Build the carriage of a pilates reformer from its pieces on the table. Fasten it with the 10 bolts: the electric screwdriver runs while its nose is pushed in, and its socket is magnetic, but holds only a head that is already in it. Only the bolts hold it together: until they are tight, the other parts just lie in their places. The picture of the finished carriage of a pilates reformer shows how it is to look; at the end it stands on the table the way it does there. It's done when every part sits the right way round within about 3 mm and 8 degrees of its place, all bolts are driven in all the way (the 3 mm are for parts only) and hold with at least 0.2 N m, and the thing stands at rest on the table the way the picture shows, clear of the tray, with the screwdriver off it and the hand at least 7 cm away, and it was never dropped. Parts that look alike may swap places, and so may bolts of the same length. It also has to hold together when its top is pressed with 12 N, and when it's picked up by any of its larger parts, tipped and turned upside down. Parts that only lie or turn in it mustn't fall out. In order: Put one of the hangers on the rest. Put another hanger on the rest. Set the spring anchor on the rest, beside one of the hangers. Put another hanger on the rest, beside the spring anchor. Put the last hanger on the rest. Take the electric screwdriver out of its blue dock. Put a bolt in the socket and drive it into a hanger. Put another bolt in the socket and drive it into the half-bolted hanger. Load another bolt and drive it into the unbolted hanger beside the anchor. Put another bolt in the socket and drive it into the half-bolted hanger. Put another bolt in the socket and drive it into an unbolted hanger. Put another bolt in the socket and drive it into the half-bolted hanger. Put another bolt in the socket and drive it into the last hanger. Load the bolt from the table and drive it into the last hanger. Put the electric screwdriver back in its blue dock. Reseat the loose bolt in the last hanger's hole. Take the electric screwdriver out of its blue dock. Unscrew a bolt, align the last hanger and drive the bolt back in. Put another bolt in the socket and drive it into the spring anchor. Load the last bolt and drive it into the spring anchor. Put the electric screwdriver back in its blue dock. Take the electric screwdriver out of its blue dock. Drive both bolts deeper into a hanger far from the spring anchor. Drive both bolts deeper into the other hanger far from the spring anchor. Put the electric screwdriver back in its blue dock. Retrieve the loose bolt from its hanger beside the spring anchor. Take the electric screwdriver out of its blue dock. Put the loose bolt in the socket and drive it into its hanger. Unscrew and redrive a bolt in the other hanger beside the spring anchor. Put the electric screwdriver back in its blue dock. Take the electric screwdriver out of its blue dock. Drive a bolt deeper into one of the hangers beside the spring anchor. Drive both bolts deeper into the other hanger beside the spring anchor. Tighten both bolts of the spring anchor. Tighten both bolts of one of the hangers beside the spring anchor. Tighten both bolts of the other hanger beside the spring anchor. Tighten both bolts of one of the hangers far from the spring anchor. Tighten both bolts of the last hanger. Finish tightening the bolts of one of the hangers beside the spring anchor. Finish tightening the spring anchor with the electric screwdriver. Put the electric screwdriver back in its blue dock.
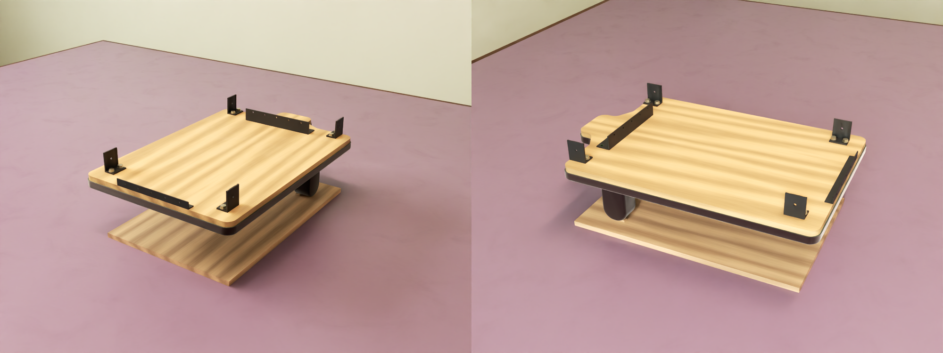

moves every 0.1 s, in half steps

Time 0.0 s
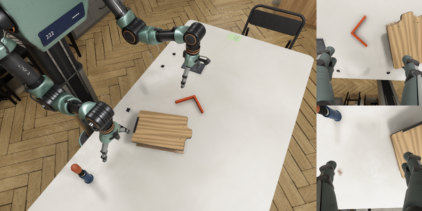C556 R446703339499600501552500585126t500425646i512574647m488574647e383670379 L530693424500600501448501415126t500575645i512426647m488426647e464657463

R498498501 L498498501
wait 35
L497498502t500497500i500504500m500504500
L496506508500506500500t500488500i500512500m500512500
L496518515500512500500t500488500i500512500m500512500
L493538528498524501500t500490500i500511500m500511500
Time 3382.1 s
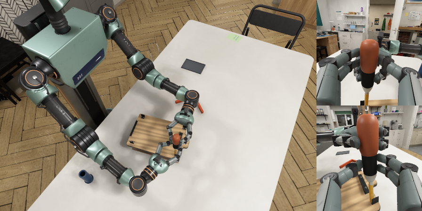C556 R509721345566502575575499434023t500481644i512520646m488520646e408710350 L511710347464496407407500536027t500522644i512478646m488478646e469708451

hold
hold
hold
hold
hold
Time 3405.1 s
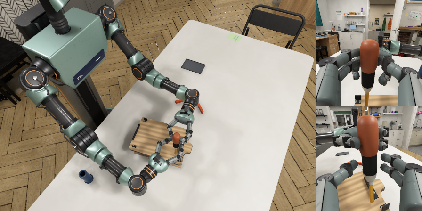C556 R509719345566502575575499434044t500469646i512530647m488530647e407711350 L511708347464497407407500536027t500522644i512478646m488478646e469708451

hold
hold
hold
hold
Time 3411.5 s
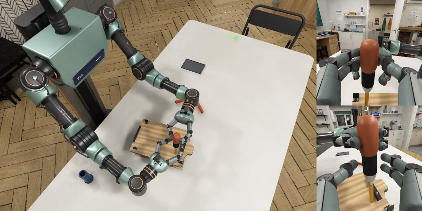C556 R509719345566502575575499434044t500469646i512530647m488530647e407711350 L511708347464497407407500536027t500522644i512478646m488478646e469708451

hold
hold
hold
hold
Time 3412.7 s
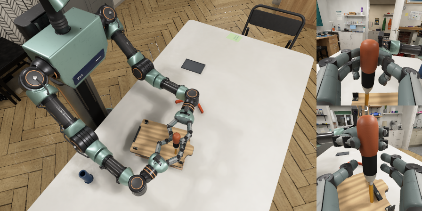C556 R509719345566502575575499434044t500469646i512530647m488530647e407711350 L511708347464497407407500536027t500522644i512478646m488478646e469708451

hold
hold
hold
hold
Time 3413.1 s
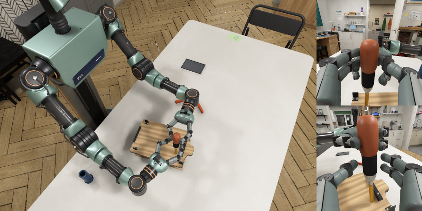C556 R509719345566502575575499434044t500469646i512530647m488530647e407711350 L511708347464497407407500536027t500522644i512478646m488478646e469708451

hold
hold
hold
hold
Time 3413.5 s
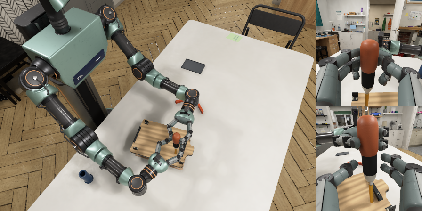C556 R509719345566502575575499434044t500469646i512530647m488530647e407711350 L511708347464497407407500536027t500522644i512478646m488478646e469708451

hold
hold
hold
hold
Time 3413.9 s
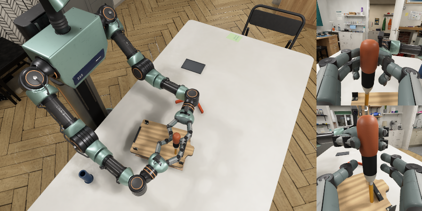C556 R509719345566502575575499434044t500469646i512530647m488530647e407711350 L511708347464497407407500536027t500522644i512478646m488478646e469708451

hold
hold
hold
hold
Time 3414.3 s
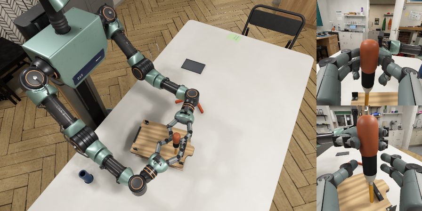C556 R509719345566502575575499434044t500469646i512530647m488530647e407711350 L511708347464497407407500536027t500522644i512478646m488478646e469708451

hold
hold
hold
hold
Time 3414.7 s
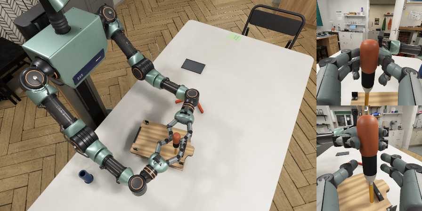C556 R509719345566502575575499434044t500469646i512530647m488530647e407711350 L511708347464497407407500536027t500522644i512478646m488478646e469708451

hold
hold
hold
hold
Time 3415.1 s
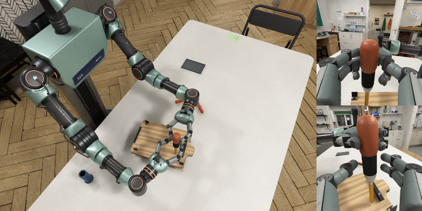C556 R509719345566502575575499434044t500469646i512530647m488530647e407711350 L511708347464497407407500536027t500522644i512478646m488478646e469708451

hold
hold
hold
hold
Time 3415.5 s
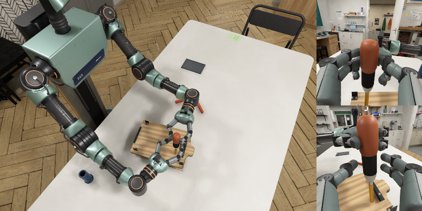C556 R509719345566502575575499434044t500469646i512530647m488530647e407711350 L511708347464497407407500536027t500522644i512478646m488478646e469708451

hold
hold
hold
hold
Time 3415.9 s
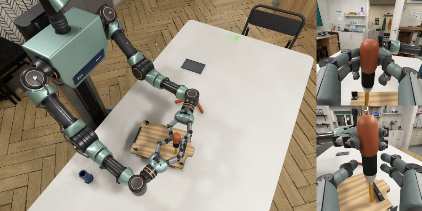C556 R509719345566502575575499434044t500469646i512530647m488530647e407711350 L511708347464497407407500536027t500522644i512478646m488478646e469708451

hold
hold
hold
hold
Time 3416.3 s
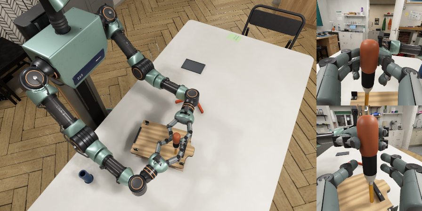C556 R509719345566502575575499434044t500469646i512530647m488530647e407711350 L511708347464497407407500536027t500522644i512478646m488478646e469708451

hold
hold
hold
hold
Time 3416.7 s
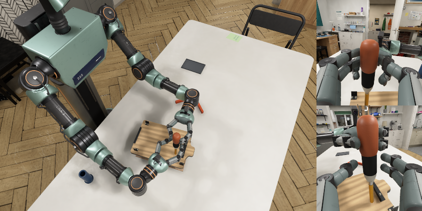C556 R509719345566502575575499434044t500469646i512530647m488530647e407711350 L511708347464497407407500536027t500522644i512478646m488478646e469708451

hold
hold
hold
hold
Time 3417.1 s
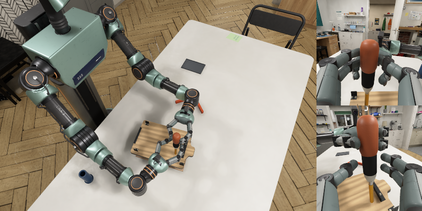C556 R509719345566502575575499434044t500469646i512530647m488530647e407711350 L511708347464497407407500536027t500522644i512478646m488478646e469708451

hold
hold
hold
hold
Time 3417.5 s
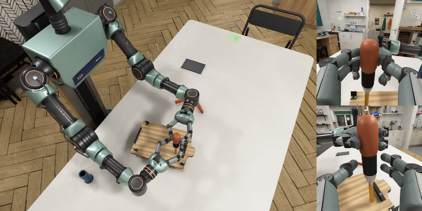C556 R509719345566502575575499434044t500469646i512530647m488530647e407711350 L511708347464497407407500536027t500522644i512478646m488478646e469708451

hold
hold
hold
hold
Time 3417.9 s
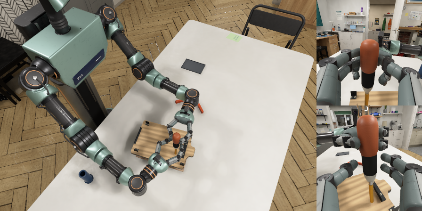C556 R509719345566502575575499434044t500469646i512530647m488530647e407711350 L511708347464497407407500536027t500522644i512478646m488478646e469708451

hold
hold
hold
hold
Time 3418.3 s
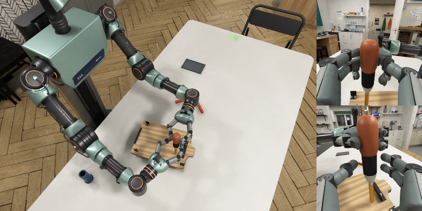C556 R509719345566502575575499434044t500469646i512530647m488530647e407711350 L511708347464497407407500536027t500522644i512478646m488478646e469708451

hold
hold
hold
hold
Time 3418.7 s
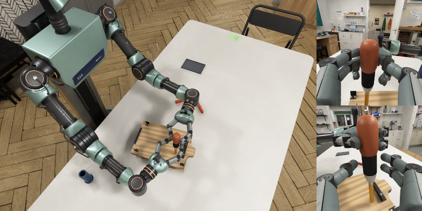C556 R509719345566502575575499434044t500469646i512530647m488530647e407711350 L511708347464497407407500536027t500522644i512478646m488478646e469708451

hold
hold
hold
hold
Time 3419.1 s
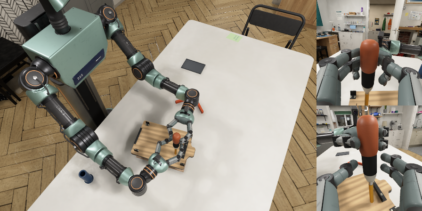C556 R509719345566502575575499434044t500469646i512530647m488530647e407711350 L511708347464497407407500536027t500522644i512478646m488478646e469708451

hold
hold
hold
hold
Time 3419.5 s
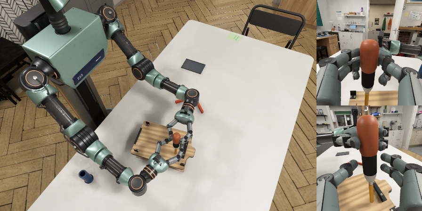C556 R509719345566502575575499434044t500469646i512530647m488530647e407711350 L511708347464497407407500536027t500522644i512478646m488478646e469708451

hold
hold
hold
hold
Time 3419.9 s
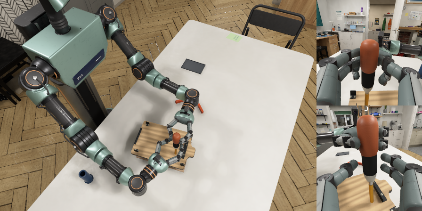C556 R509719345566502575575499434044t500469646i512530647m488530647e407711350 L511708347464497407407500536027t500522644i512478646m488478646e469708451

hold
hold
hold
hold
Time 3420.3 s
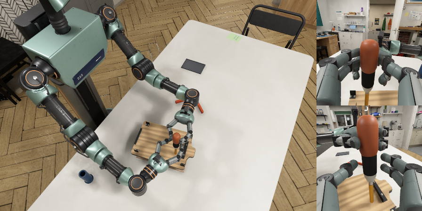C556 R509719345566502575575499434044t500469646i512530647m488530647e407711350 L511708347464497407407500536027t500522644i512478646m488478646e469708451

hold
Lt500469485
hold
hold
